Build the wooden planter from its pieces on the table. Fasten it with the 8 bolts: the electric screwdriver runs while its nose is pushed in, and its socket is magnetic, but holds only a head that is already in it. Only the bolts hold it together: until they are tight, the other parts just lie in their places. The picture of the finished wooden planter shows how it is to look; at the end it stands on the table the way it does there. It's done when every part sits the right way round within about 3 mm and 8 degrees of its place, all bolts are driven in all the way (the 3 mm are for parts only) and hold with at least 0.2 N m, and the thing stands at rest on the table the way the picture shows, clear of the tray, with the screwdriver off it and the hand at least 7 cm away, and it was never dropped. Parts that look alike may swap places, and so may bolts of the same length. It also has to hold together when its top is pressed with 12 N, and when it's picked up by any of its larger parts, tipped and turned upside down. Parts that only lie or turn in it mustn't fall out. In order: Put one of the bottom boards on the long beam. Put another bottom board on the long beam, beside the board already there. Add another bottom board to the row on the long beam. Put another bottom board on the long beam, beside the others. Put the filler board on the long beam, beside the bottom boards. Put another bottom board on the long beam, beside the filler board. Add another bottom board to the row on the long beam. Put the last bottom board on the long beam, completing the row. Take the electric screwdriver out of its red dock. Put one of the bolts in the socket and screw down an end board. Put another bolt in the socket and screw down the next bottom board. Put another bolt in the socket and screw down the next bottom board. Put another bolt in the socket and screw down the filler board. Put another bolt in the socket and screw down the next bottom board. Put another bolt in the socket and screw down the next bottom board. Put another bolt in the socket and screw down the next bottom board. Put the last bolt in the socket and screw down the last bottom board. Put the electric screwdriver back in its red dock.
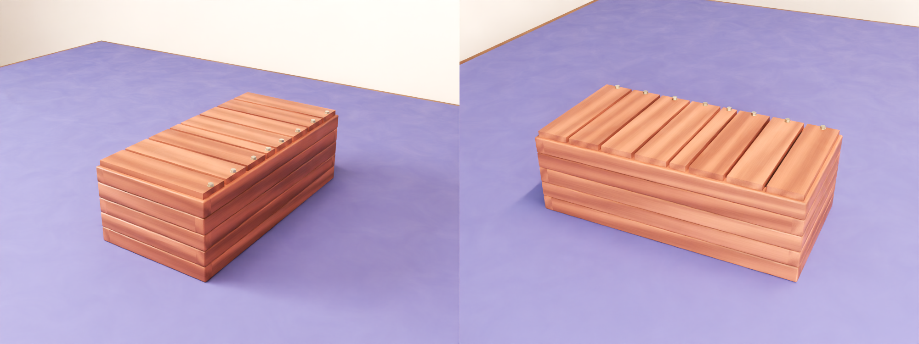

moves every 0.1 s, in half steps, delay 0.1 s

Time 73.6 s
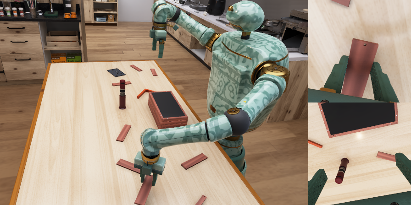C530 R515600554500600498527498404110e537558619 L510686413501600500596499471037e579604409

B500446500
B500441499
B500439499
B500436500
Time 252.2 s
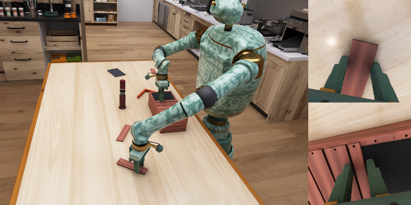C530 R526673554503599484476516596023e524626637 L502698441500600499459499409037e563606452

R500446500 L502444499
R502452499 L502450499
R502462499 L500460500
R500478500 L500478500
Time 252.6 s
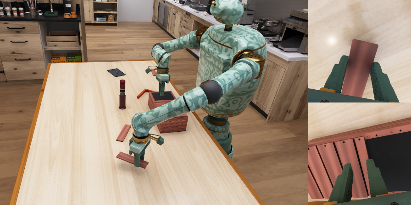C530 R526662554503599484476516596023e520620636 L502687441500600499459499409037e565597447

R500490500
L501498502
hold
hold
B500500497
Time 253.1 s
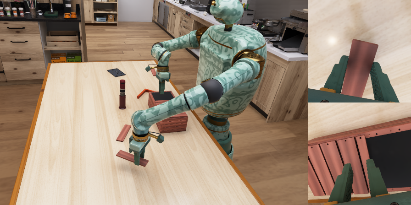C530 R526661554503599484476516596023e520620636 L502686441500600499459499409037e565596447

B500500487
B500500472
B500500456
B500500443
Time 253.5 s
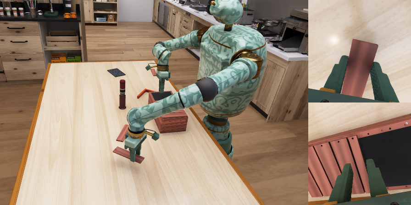C530 R526661560502599484481516597023e523620640 L495686448500600499454499411037e560596449

B500500434
B500500431
B500499432
B500499438
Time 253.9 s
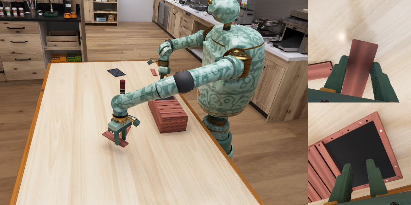C530 R527661578499599484500516599023e539620657 L475686474500600499438499422037e540596463

B500500448
R502498499 B500500464
B500500480
hold
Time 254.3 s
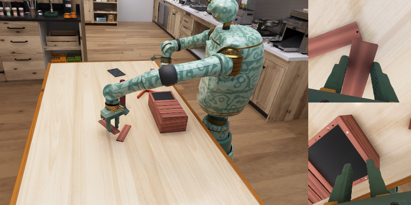C530 R530661591497599484513516598023e554620668 L465686495500600499428499431037e526596476

hold
hold
hold
hold
hold
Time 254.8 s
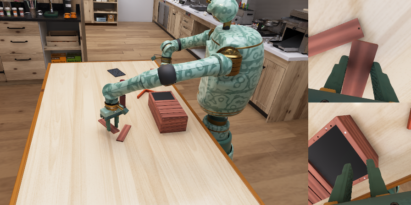C530 R530661591497599484514516598023e555620669 L464686495500600499428499431037e525596477

hold
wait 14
R498498513500496500500 L506492511500504500500
R491496537501490502500 L513482532500512500500
R485494565503470505505 L519472551502532499500
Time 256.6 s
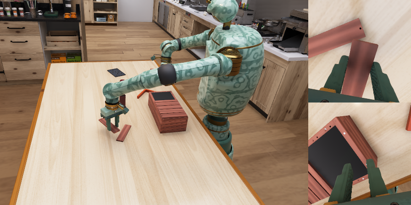C530 R529661593497599484511516598023e555619670 L465685497500600499426499433037e525596477

R480494588508442510500 L526468565503560496500
R478492601510422510506 L526466565504578495500
R475490605510414510500 L525470562504586495500
R476490606510412510505 L525472555504590495500
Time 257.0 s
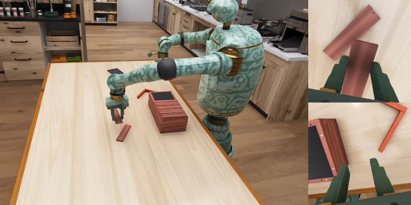C530 R525659612497599488467510594034e562611681 L470678510502600501404502472037e524590478

R478492606511412508500 L526474552505590497500
R478492606511412508506 L526474552505588497500
R478494606510410506500 L526474552505588497500
R481500608511410503505 L529476553505588497500
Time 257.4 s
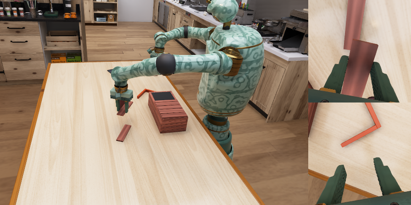C530 R520658634496600493417501555045e571601691 L475673520505600502407504537037e523586481

R484504609511410503500 L530478552505590497500
R486510608508416502506 L532478551505590497500
R488518607507430501500 L535480547505588497500
R490524608507450501505 L536482549505588497500
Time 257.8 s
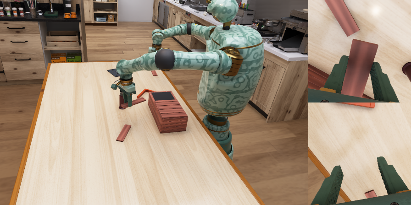C530 R517660658498600497400498496056e578595696 L481668531508600501450503586037e522582485

R496528605504476500500 L537484546507588496500
R502536604502494499504 L540484544507588496500e498478522
R504542603 L540482544506590499500
R507546596501500502500 L543484545506588499500
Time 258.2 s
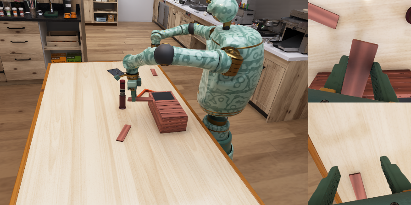C530 R517666681499600499402498480065e584595698 L489665541510600500513499599037e522578489

R511550596 L546486543507590496500
R513552591 L547488540505588497500
R511552587 L544488540505586497500
R510548577 L546488539505588497500
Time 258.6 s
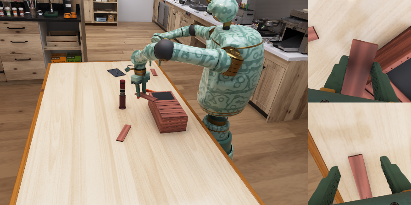C530 R520679703498600499402498479065e587599699 L499662551510599496577495564037e521574495

R508536557 L549488535504588495500
R505520534 L553490530504588495500
R502508512 L554492528504588495500
L554494528504590495500
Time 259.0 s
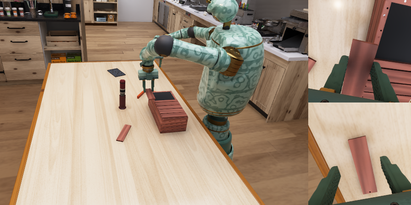C530 R521684712498600499402498479065e586601698 L508660558509599494599491512037e521572499

L555498525504588495500
L560502522504590495500
L558504519504588495500
L560506518502588495500
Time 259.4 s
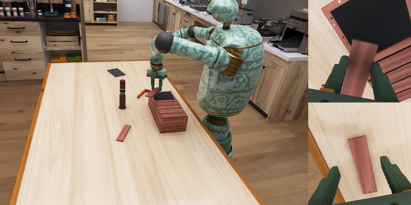C530 R521684712498600500402498479065e586601698 L520660564507599491585490448037e522570504

L562510514502588495500
L566520512502580495500
L574532510503570496500
L566540508501548497500
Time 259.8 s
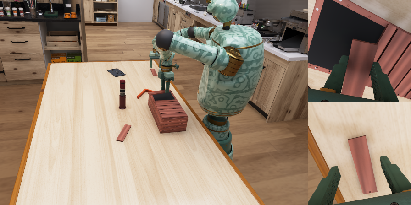C530 R521684712498600500402498479065e586601698 L534664567504599489538488408037e522569511

L539540504499520498500
L517532502
L504514500502500499500
hold
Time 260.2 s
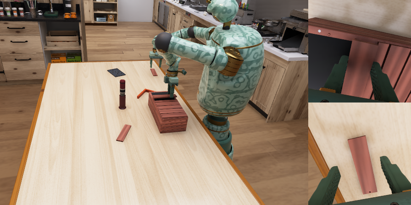C530 R521684712498600500402498479065e586601698 L542671568503599488524488404037e522573518

L502500499
hold
hold
hold
hold
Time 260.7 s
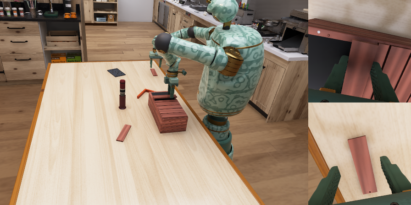C530 R521684712498600500402498479065e586601698 L542672568503599489523488403037e521574517

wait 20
R500504500500500500497
R499522503 L499504498
R499542503500500500497 L499508498498500501500
R499556503 L501510497
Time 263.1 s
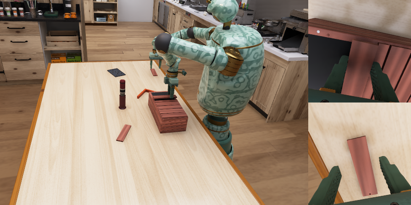C530 R521688712498600500402498479059e585602698 L542672568503599489524488404037e521574517

R499556503500500500497 L502508499
R499546503 L502506499
R501530502501500502497 L500506500
R500514500
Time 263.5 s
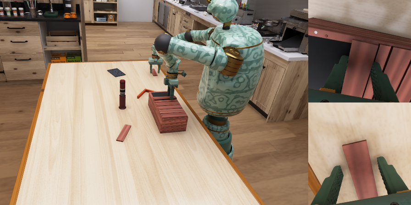C530 R520698713498600499402498479053e581608695 L542674568503599488524488404037e521575518

R502504499500500500497
R500498500
hold
hold
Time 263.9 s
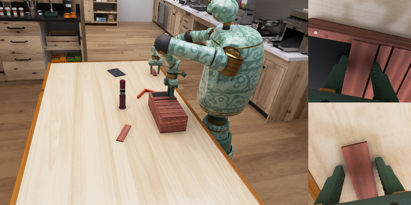C530 R520700713498600499402498479050e580610694 L542674568503599488524488404037e521576518

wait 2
R502498499501500502497 L502498499500500500506
hold
R502500499500500500497
hold
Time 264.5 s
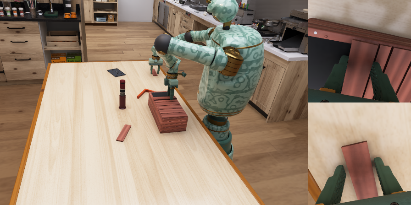C530 R520699713497600500402497479044e581609694 L542674568503599488524488404042e521576518

R500500500500500500497 L500500500
hold
R500498500500500500497
hold
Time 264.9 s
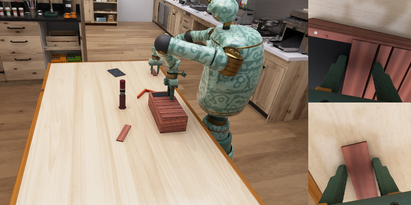C530 R520700713498600500402498479038e581610694 L542674568503599488524488404043e521576518

R502498499500500500497
hold
R500500500500500500497
R500498500
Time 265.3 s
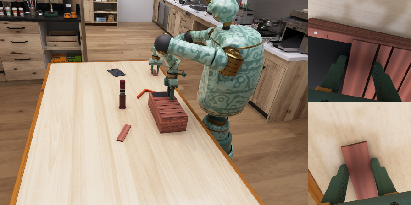C530 R520700713498600500402498479037e581609694 L542674568503599488524488404043e521576518

hold
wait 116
R501490497 L499490498
R502470495 L498470496
R504454482500498500500 L488456486501492502504
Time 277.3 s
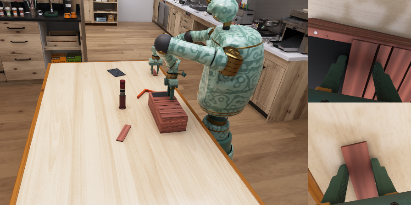C530 R520699712498600499402498479037e581609694 L542674568503599488524488404043e521575518

R508452452500488500500 L463456466502474504500
R512460425499472498500 L439464447503454505500e503470421
R514470404497452499500 L424478436506436506500
R515476394496436500500 L416492434506426506505
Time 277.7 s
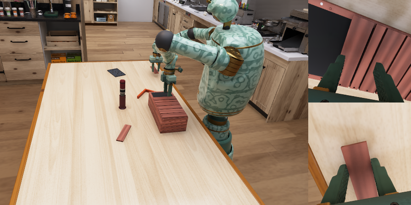C530 R522690703498600499405498470037e586603698 L534665561502599490541490409047e522569507

R519480389493430499500 L414500431506422506500
R518480390493428499500 L414508431506422506503
R517478388494428501500 L417518431506422506500
R518478390494428501500 L419526435505432504504
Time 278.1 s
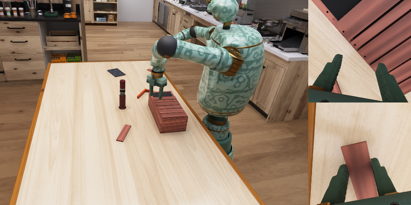C530 R525685681499600495430496429037e588601699 L515665547503600496583496445055e524570487

R517480388494428501500 L421534434504454503500
R517482388494428501500 L422540436502478504500e508546459
R516482391493428504500 L423542435
R516482391493430504500 L424544436
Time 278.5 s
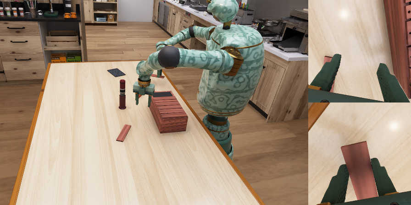C530 R528681658501600492476492403037e584600698 L498672533502600500598498478059e526578477

R516480391493436504500e448496476 L429546441500500500500
R516480391495452503500 L437544448500500500505
R517480393496474500500 L451534461
R517480393 L469520476499502503497
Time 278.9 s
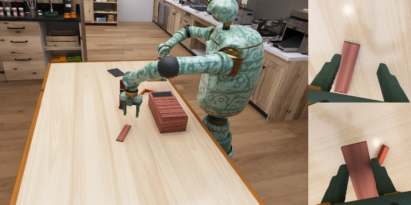C530 R531677635502599489521488403037e574600693 L483681520502600500598498480064e525587475

R519478392500498500500 L485508490
R519478392
R516478391
R516478391
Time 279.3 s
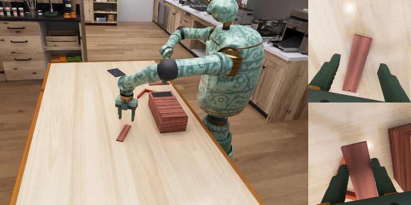C530 R534673612503599489525488404037e560602682 L479684516501600500598499479061e525590476

R517478393
R516482396
R517488402
R515498419e471520429
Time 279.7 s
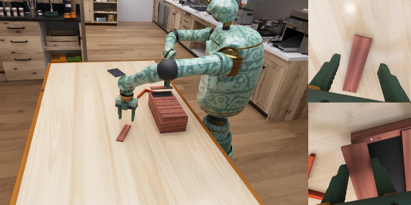C530 R538668586503599489525488404037e544604660 L479684516501600500598499479061e525590476

R509516450
R504526477
R502518492
hold
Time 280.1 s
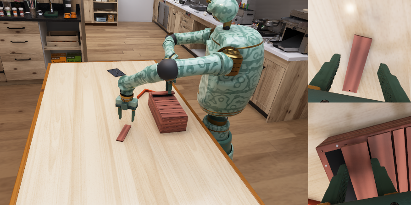C530 R539671577503599489525488404037e542607654 L479684516501600500598499479061e525589476

hold
R501498502
hold
hold
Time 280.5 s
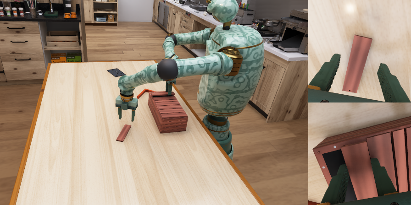C530 R539672577503599488525488404037e542608653 L479684516501600500598499479061e525589476

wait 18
L500500500500500500497
R501502502 L501516497
R502508504 L501538493500500500497
R502510504 L500554491
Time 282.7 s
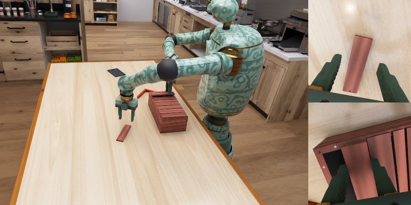C530 R539672577503599488525488404037e542608654 L478687516501600500598499479055e525592476

R501508502497500499500 L501558493500502500497
R500506500 L503548496
R502506499 L504534498
L502518499
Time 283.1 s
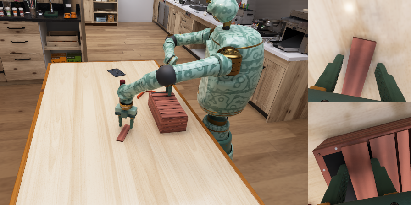C530 R540674577504599487525487404037e543609655 L478697515502600500598498478052e525598478

hold
hold
L500498500501500502503
hold
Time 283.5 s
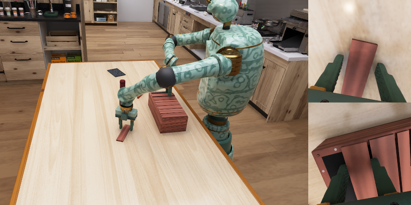C530 R540675577504599487525487404037e543610654 L479699515501600500598499478052e525600479

L502498499500500500497
hold
R501500502500500500506 L500498500500500500497
L500500500500500500497
